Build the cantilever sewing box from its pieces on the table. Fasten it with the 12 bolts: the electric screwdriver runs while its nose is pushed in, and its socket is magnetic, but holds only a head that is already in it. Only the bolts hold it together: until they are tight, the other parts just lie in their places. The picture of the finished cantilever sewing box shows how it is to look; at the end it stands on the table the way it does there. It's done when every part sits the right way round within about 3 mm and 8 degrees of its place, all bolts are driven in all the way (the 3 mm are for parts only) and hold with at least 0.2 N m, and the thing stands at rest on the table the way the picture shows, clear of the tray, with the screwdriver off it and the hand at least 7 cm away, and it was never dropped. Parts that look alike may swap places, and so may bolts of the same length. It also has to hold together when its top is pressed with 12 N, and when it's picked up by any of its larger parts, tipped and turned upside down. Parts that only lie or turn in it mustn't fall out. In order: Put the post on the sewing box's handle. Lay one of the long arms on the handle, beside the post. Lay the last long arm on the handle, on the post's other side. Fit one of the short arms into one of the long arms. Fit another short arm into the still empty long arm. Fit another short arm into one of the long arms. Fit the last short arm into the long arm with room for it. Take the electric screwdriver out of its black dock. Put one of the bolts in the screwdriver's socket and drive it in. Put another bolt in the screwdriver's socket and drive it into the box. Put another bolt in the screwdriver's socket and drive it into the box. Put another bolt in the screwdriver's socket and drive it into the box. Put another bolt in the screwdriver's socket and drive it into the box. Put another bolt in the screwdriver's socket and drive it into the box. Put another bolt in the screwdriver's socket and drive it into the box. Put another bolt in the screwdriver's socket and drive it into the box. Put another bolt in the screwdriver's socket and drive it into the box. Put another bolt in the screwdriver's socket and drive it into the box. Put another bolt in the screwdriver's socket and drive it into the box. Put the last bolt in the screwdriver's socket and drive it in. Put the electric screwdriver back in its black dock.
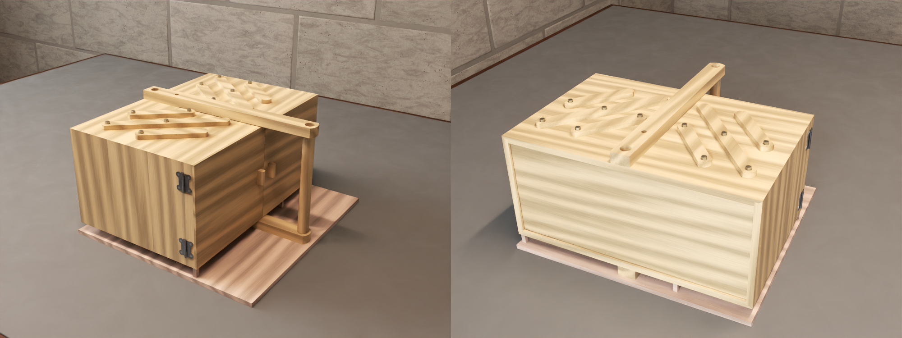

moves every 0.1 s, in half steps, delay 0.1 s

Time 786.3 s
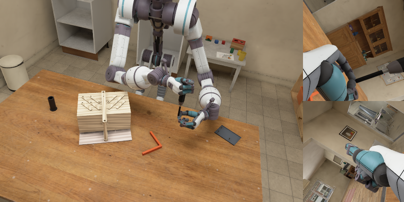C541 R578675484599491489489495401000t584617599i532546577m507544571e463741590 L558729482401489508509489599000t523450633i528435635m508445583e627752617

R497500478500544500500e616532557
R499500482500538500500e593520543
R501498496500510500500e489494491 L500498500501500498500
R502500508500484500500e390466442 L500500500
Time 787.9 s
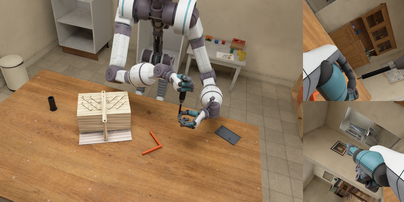C541 R577670479595490470470497405000t584617599i532546576m507544571e461737585 L558729482401493507508486599000t524450633i528436635m508445582e631750616

hold
Lm500500499
Lm500501501
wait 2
Lm500500501
hold
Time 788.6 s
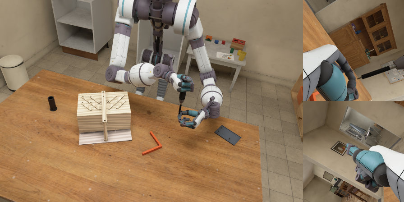C541 R577670479595490470470496405000t584617599i532546576m507544571e461737585 L558729482401493507508486599000t524450633i528436635m509445581e631750616

hold
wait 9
R498496501501500504500 L495500504499502498500t500498499i500501500m500500502
R494492502503500503500 L487500506496504495500t500501499i500497500m500499505
R480488504506502500500 L476500511492508488500t500503500i499494501m500500505
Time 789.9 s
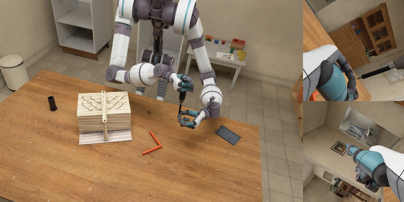C541 R577670479595491470470497405000t584617599i532546576m507544571e460737585 L558729483401494508509486599000t524450633i528436635m509445582e631749616

R464490507512504498500e478498503 L464502519488512483500t500504500m500503506
R441490512518504499500 L451500525485516479500m500502506
R424494517525504499500e439492506 L444496528482518476500
R408502522529502498500e417488511 L438496529481520472500i500499500
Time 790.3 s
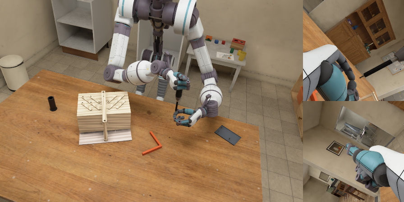C541 R570668480594492467468505405000t584617599i532546576m507544571e456737586 L551730486401505516515492599000t524453633i527430636m509447589e633748614

R402506528529498498500 L437498532481520472500m500499502
R404508534527492498500e388476518 L437498534481520472500m500499502
R407512539525486499500 L438500536479520473500
R411510544521482500500e371462529 L438498536479520473500
